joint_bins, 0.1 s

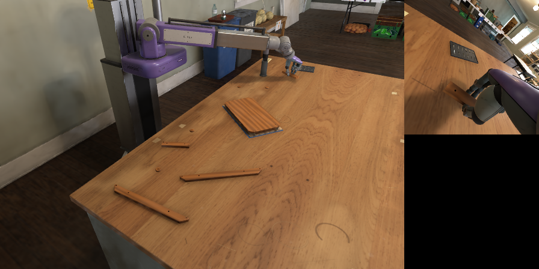R joints -35 83 258 21 -52 -36, 685 532 46, 0 0 -100, 46 89 0, 22, tips 15 27 122, 23 64 123, 6 64 123, -8 28 67, -17 31 58. Torso joints 595. Base. Camera 1126 -1067 698, -47 67 -58, 83 56 -2

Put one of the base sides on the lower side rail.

132 130 118 123 129 138 19 127 128 128 128 128 128 128 128 128 128 128 128 128 128 128 128 128 128 128
